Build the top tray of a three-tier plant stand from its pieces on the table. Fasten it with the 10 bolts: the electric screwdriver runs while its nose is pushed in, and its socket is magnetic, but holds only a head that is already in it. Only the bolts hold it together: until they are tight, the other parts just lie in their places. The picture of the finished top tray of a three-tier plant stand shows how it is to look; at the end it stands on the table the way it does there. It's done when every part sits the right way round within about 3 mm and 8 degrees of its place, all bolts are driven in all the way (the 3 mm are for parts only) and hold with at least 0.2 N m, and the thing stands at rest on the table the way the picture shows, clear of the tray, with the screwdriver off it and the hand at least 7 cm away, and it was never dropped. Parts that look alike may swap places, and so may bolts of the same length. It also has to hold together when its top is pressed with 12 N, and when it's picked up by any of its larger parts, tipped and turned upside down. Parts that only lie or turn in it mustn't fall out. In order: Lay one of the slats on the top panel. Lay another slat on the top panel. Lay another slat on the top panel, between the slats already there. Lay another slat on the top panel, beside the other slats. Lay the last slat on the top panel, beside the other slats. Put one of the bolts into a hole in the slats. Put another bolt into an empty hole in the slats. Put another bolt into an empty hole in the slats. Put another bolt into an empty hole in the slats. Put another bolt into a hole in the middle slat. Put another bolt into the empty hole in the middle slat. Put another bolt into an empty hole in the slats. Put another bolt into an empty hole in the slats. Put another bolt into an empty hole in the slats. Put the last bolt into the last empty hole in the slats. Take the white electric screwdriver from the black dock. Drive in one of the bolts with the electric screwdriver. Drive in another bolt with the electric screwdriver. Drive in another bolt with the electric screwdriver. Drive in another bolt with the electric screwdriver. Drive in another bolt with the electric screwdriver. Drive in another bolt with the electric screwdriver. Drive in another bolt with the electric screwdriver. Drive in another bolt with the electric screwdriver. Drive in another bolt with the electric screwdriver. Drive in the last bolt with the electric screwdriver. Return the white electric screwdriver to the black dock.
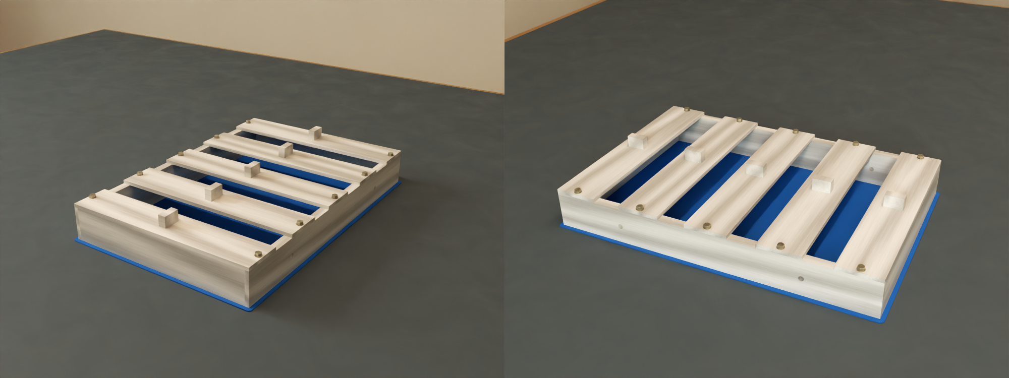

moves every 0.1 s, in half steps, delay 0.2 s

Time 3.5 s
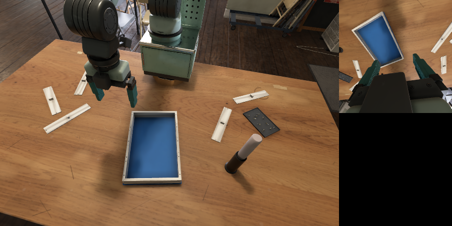C552 R464596337500600500402500522094e483491402

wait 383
R498502502500500500460
R490506506500502500460
R478510512500504500460
R466516518500508500500
R454522526500510500500
R436530535500512500460
R422538545500514500460
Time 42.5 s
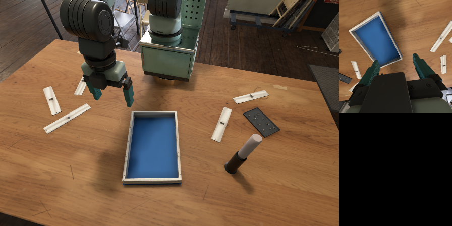C552 R458599340500600500404500527073e481491402

R412544551500518500466
R412544551500518500500
R412544549500518500500
R410546551500518500500
R412546551500518500500
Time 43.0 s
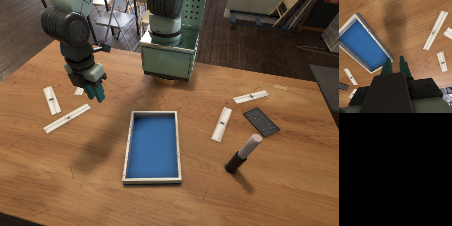C552 R436610352500600500408500540024e470495402

R414546551500518502500
R414544549500518502500
R412544551500518500500
R410544551500518500500
R414542549500516500500
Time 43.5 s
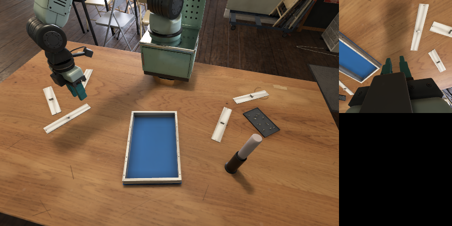C552 R416620364500600500415500553024e455502402

R412542549500518502500
R410544549500518502500
R412544549500518500500
R414544551500518500500
R414544551500518500500
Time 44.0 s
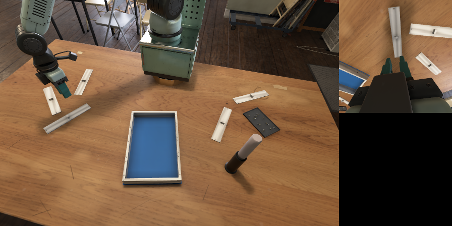C552 R393631376500600500425500566024e439514405

R414544549500518502500
R414542549500518502500
R418540547500516502500
R426536545500514500500
R440532535498512500500
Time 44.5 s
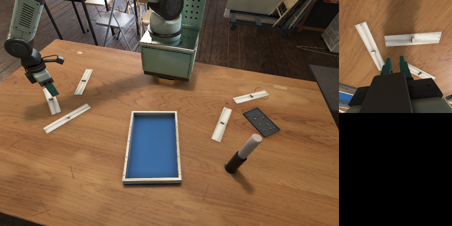C552 R369643390500600501437499578024e425529410

R458530524498508500500
R472528516500506500500
R488522506
R496516502
R500510500500500502500
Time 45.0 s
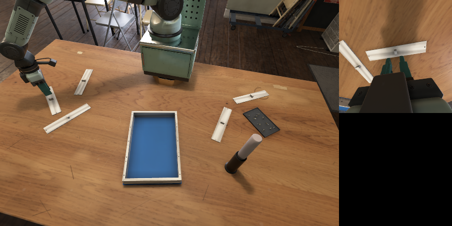C552 R359651396500600500443500582024e419539414

hold
hold
hold
hold
hold
hold
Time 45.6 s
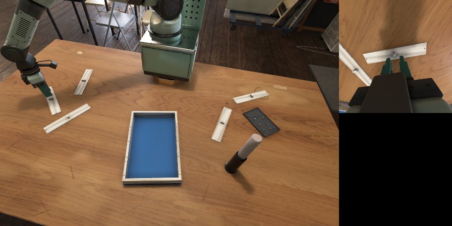C552 R359652396500600500443500582024e419540413

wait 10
R500502498
R498508498
R498518496
R498528496
R500532494
R498528496
R500522500
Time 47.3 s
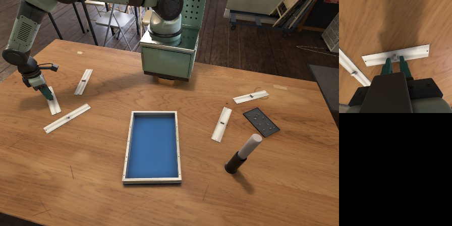C552 R359658395500600500443500582024e418544413

R498516500
R500510500
hold
hold
hold
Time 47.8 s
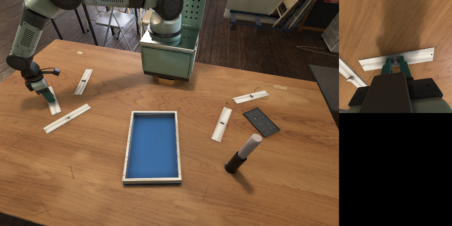C552 R359661395500600500443500582024e417547412

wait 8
R500500500500500500476
hold
hold
hold
hold
hold
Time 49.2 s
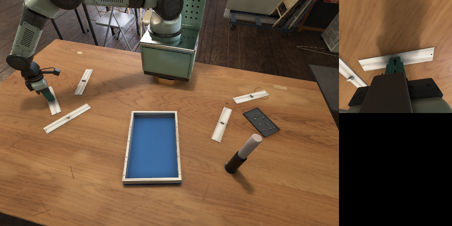C552 R359660395500600500443500582007e417547412

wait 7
R500498500
R500490500
R500480500
R508464496500498500500
R522454490500496500500
R546450478500490500500
R570456467500486500500
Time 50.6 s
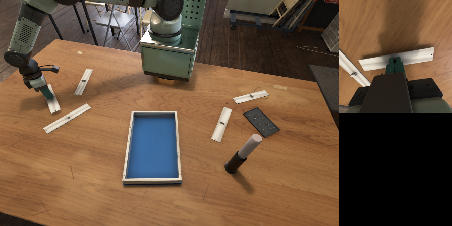C552 R362653393499600500441500581007e419541412

R586466459500482498500
R594472457500480498500
R600476453500478498500
R602478453502478500500
R600480453502478500500
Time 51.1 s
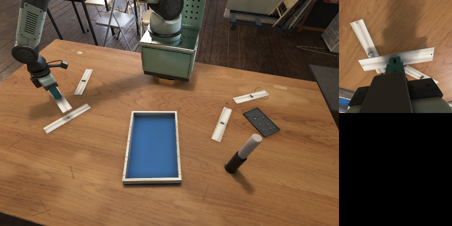C552 R382645384500600499429500571007e430524407

R604478451500478500500
R602480453500478498500
R602484453500478498500
R602488451500478500500
R598490453500478500500
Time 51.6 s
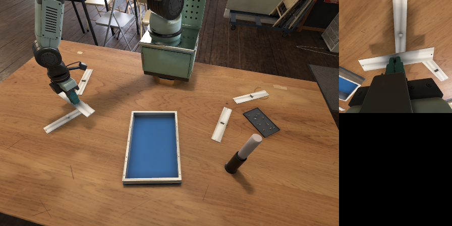C552 R408640372500600500417500556007e444513399

R602492451500476500500
R600494453500478498500
R602496451500478498500
R602498451500478500500
R600502453500478500500
